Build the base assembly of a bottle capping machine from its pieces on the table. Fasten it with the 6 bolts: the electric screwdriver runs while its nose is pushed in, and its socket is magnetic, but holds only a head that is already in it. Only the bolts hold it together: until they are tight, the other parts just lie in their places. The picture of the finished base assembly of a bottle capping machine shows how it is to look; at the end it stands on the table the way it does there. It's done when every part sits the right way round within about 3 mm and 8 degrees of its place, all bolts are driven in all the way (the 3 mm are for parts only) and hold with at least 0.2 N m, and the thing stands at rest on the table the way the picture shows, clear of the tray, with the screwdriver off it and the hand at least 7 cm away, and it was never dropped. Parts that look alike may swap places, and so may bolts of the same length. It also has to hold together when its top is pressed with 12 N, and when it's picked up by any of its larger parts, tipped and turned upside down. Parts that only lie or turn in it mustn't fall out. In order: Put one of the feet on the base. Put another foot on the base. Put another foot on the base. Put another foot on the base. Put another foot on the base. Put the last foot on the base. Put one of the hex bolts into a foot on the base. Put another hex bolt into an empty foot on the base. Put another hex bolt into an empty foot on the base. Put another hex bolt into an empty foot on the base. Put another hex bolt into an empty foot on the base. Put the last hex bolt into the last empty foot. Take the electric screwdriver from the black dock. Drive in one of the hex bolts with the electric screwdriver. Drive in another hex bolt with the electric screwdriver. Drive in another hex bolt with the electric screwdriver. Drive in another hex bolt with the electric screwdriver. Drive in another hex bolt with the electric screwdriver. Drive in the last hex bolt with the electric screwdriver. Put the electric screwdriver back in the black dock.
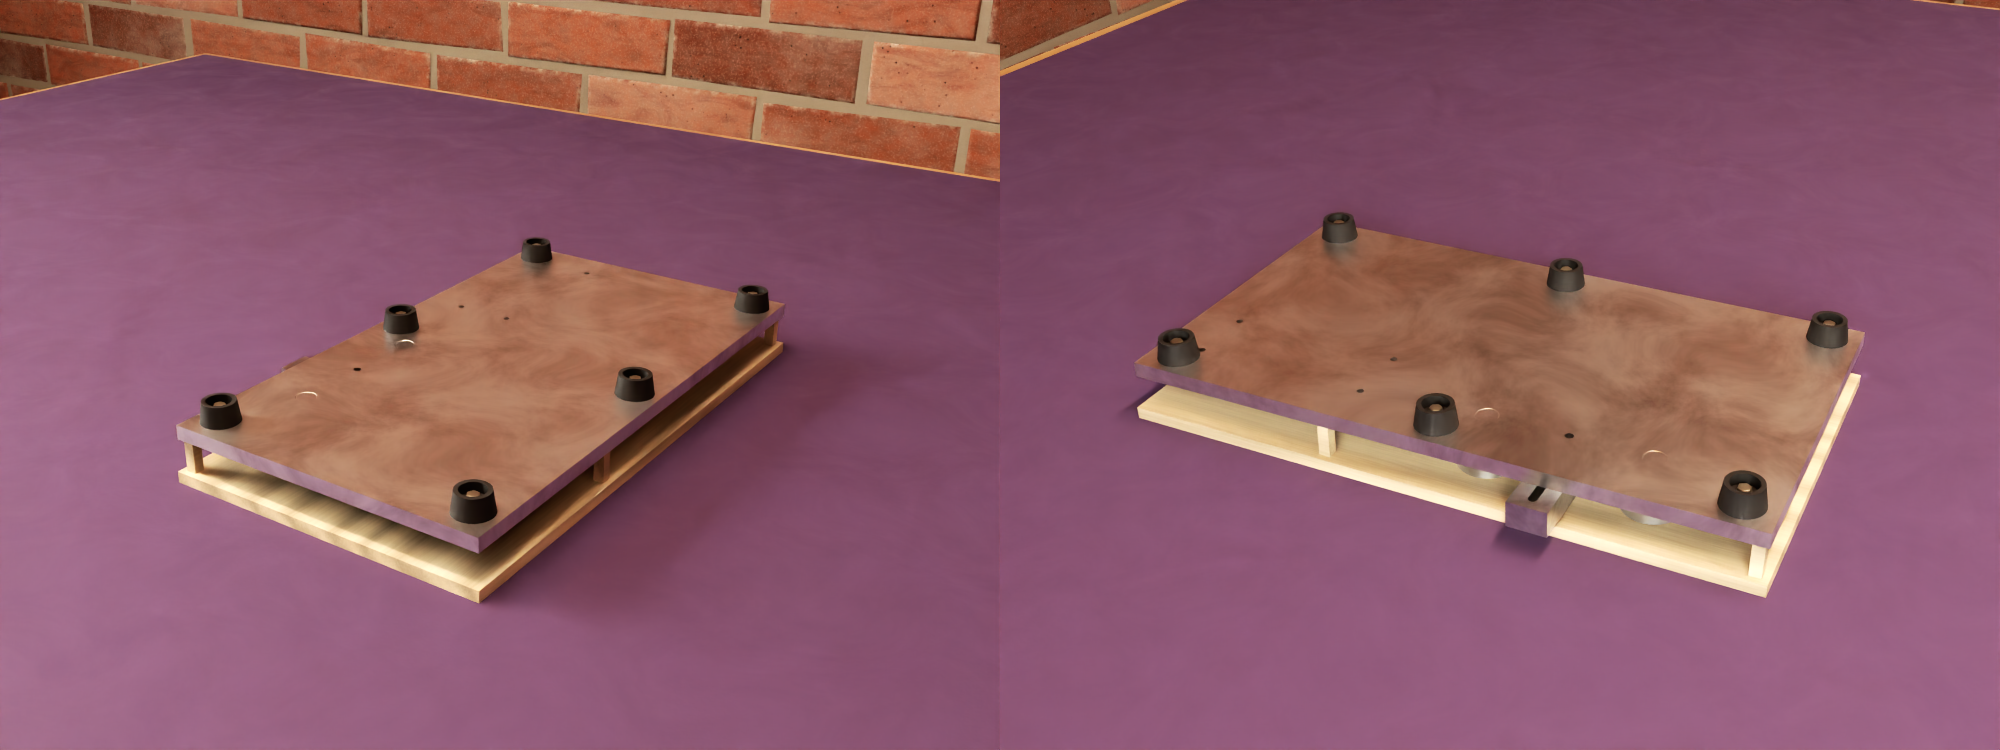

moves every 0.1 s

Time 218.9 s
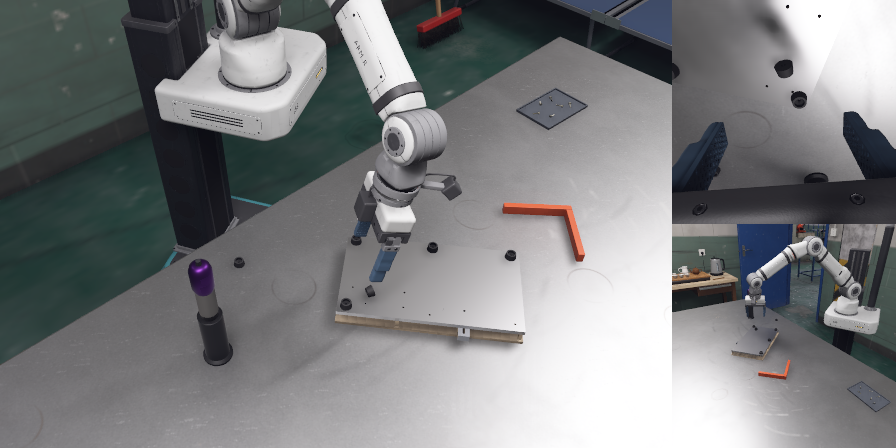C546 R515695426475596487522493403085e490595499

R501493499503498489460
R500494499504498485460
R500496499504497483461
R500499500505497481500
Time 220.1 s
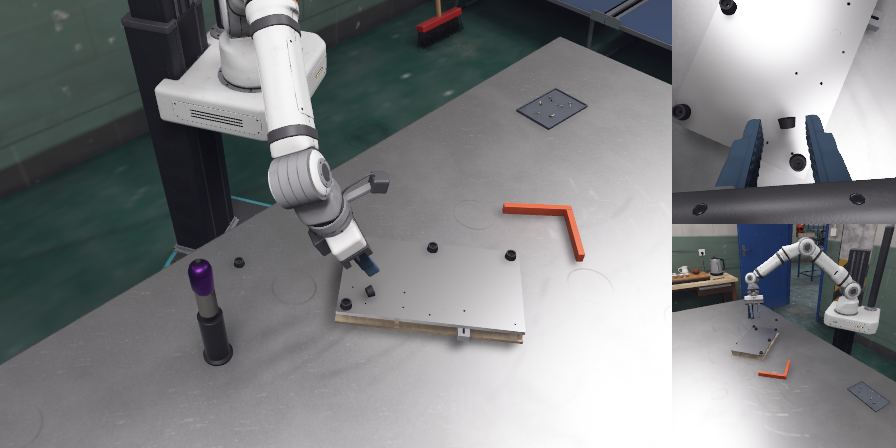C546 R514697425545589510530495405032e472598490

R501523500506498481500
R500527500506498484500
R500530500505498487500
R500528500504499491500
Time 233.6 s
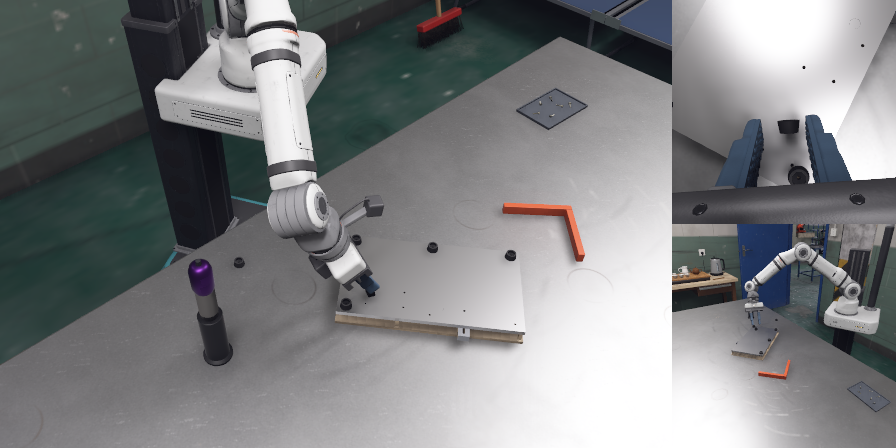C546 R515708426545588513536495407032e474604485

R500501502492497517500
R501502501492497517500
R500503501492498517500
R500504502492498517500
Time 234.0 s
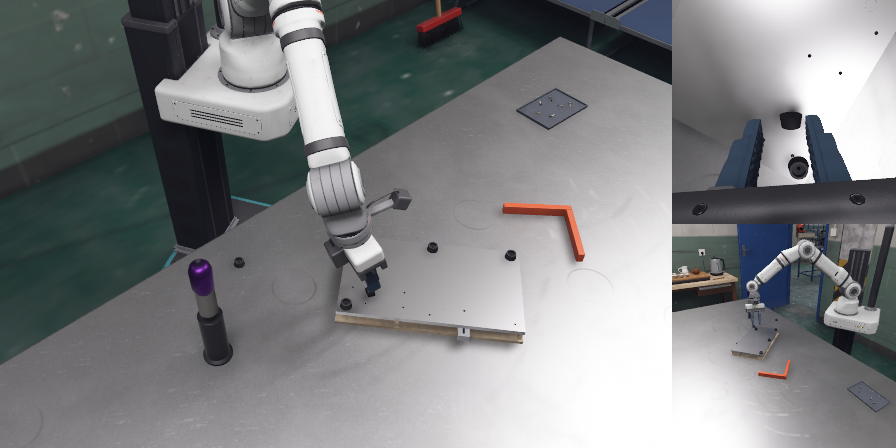C546 R515709427523597504541494409032e480600490

R500506503492498516500
R501508502493498513500
R501508501495498510500
R500507500497499506500
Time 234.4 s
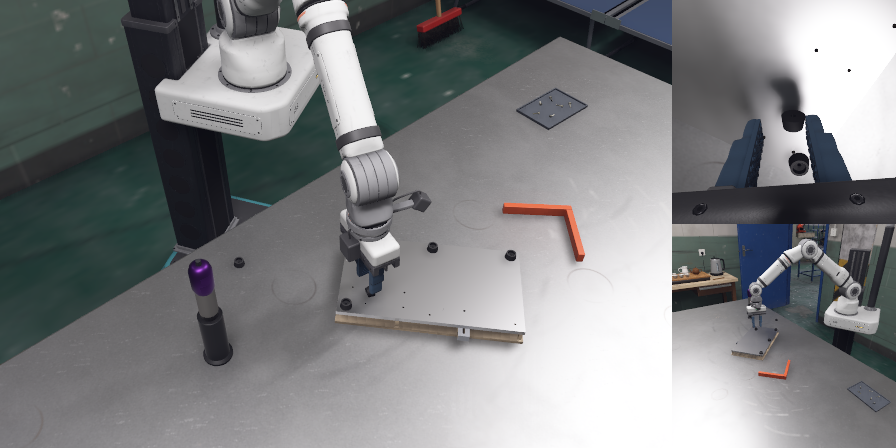C546 R515712428503600494545493411032e486600493

R499505500
hold
hold
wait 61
R500499500
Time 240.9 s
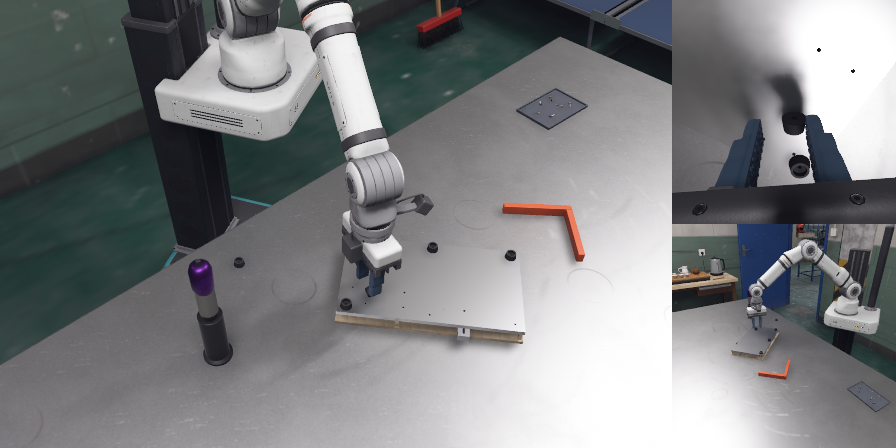C546 R515714428500600492545493411032e487600492

R500496500
R500491500501500499500
R499487499502501496500
R499487499504501492500
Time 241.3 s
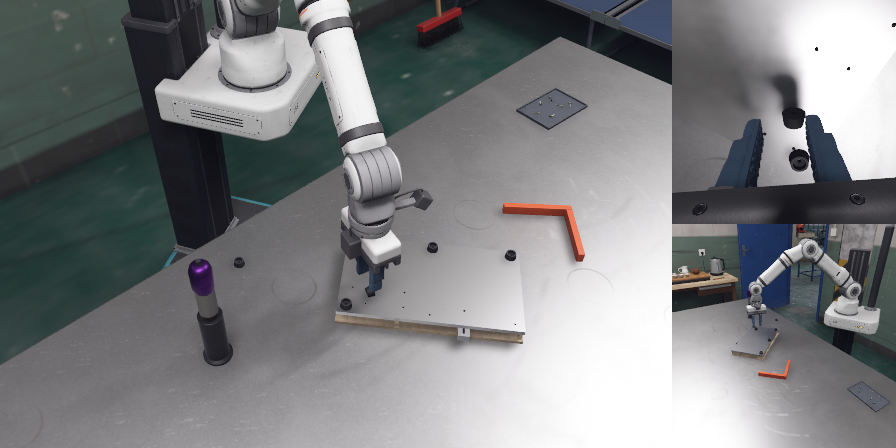C546 R515710428503600494544493411032e486599493

R499490498506502487500
R500493498508502484500
R500497498509502483500
R500499498509502483500
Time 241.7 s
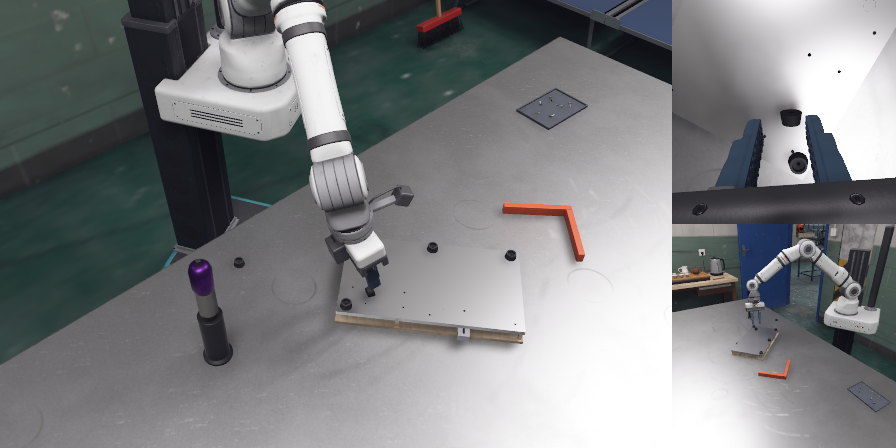C546 R515708427521598503541494409032e479600490

R500501498508503483500
R499502498508503482500
R499504498508502482500
R500506498507502482500
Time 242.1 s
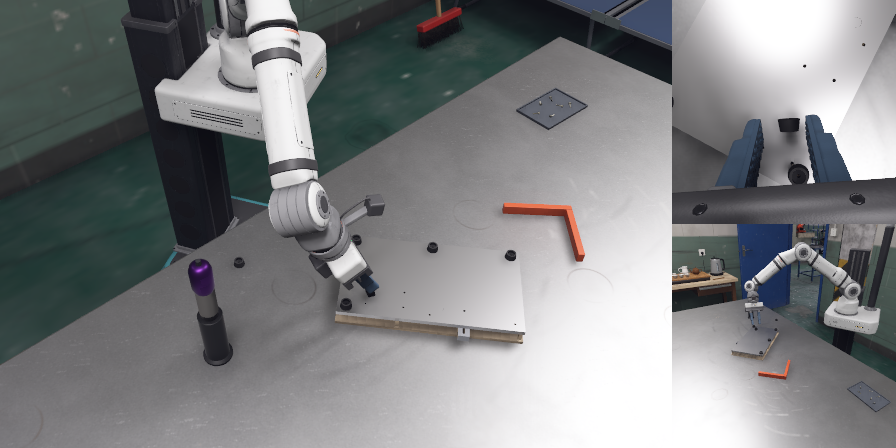C546 R514708426546588514537495407032e473605485

R500509498507503483500
R500511499506503485500
R500514498505502488500
R500512498503501492500
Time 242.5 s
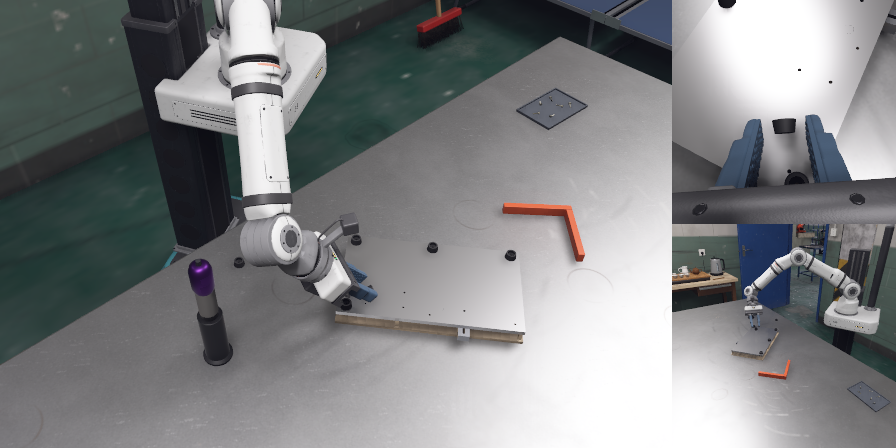C546 R514713425563576518533495406032e468613479

R500508500
R500504500
hold
hold
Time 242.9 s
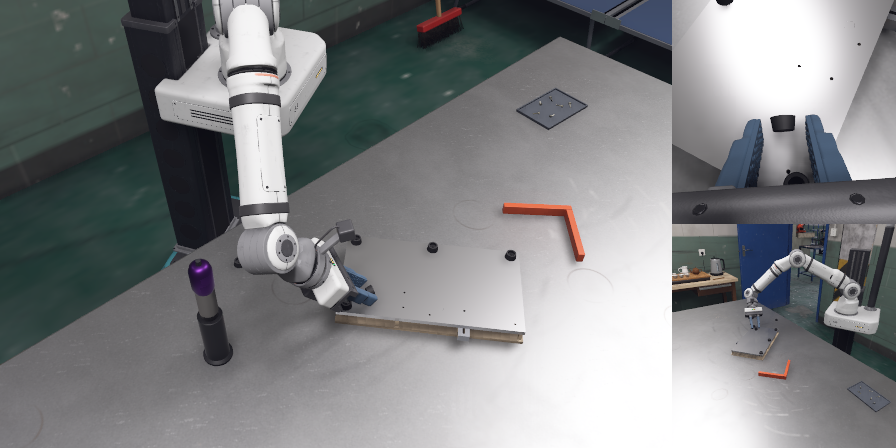C546 R514714425564575519533495406032e468615478

hold
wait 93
R500500501500500499500
R500501501
R500502501
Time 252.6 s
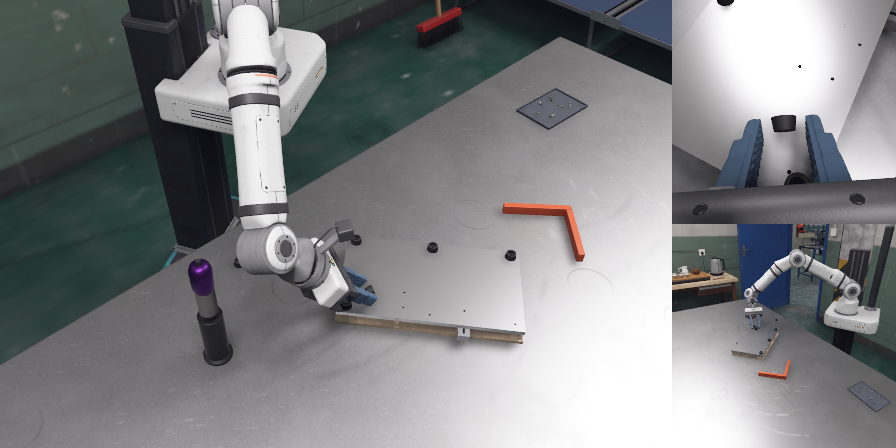C546 R514715425564574518533495406032e467615478

R500503500
R500503500
R500503500
R500503500
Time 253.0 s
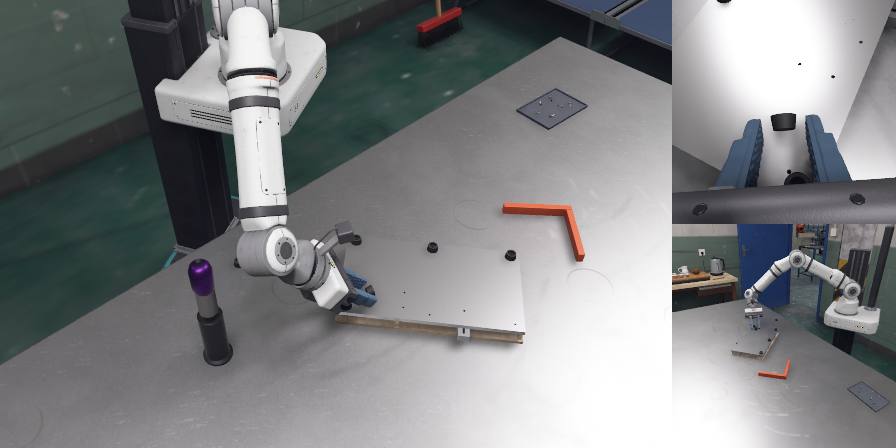C546 R514715425565574518533495406032e467616477

R500500500
hold
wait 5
R500499500500500500496
hold
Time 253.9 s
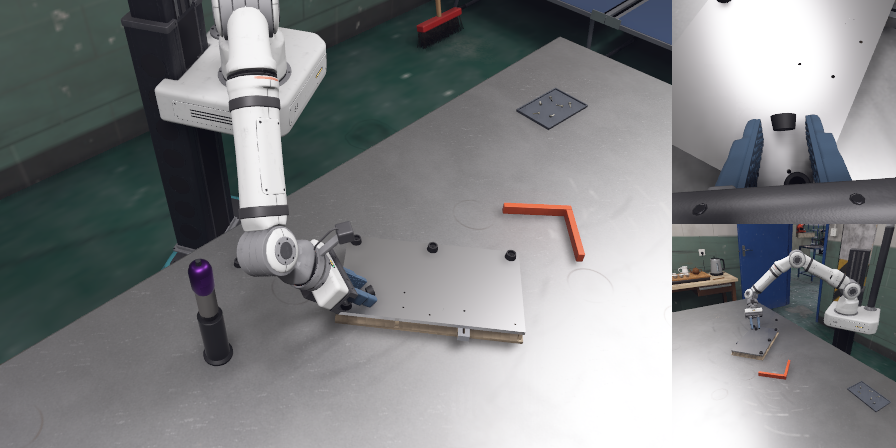C546 R514715425564574519533495406032e467616477

R500500500500500500496
R500500500
R500500500500500500496
hold
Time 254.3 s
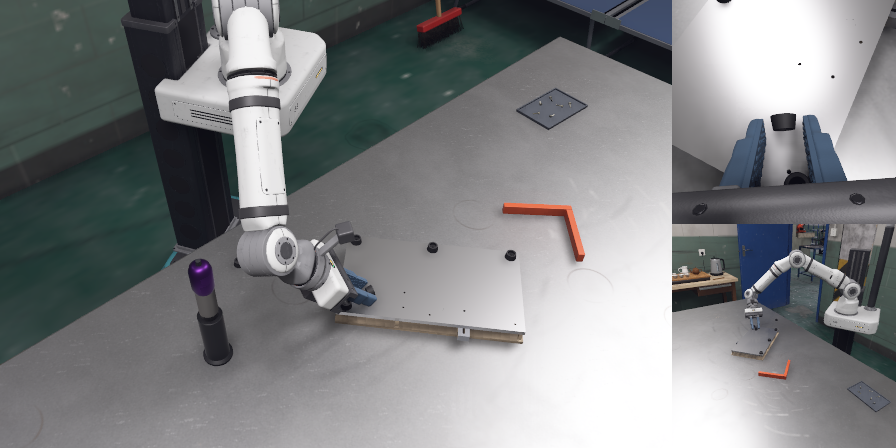C546 R514715425564574519533495406028e468616477

R500500500500500500496
R500500500500500500496
hold
R500500500500500500496
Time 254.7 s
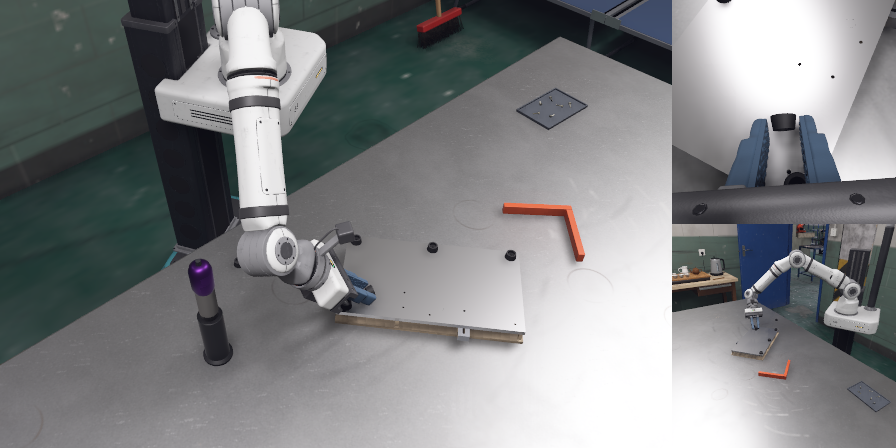C546 R514715425564574519533495406021e468616477

R500500500500500500496
hold
R500500500500500500496
hold
R500500500500500500496
R500500500500500500505
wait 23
R500498500
R501496500499500501500
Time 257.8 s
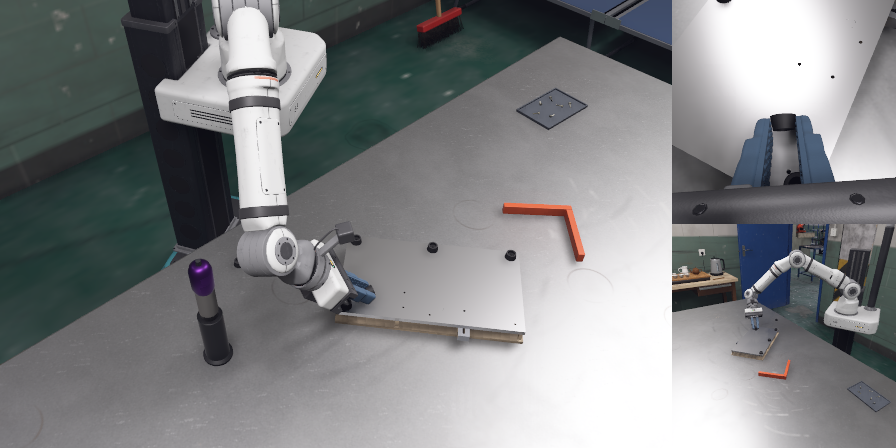C546 R514715425564574519533495406017e468616477

R502492499498500504500
R505487498497500508500
R506484497495500513500
R508486497494500516500
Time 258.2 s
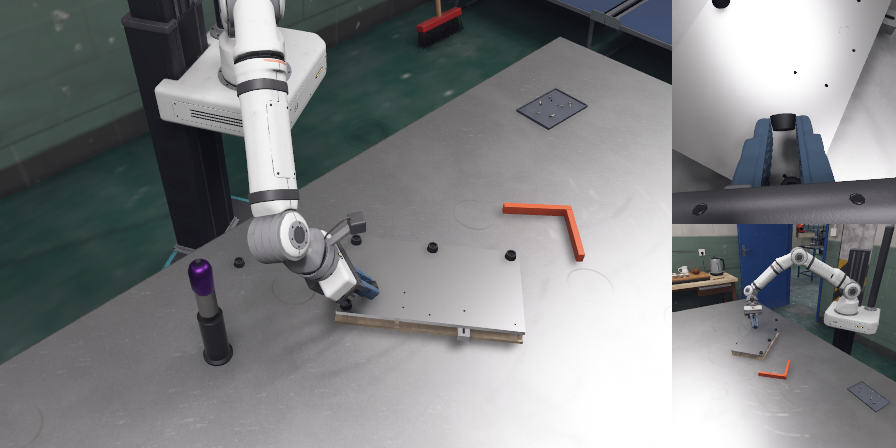C546 R516711424557581515533495406017e470611481

R508489497493500518500
R509492496493500519500
R509494495492500519500
R510494495492499518500
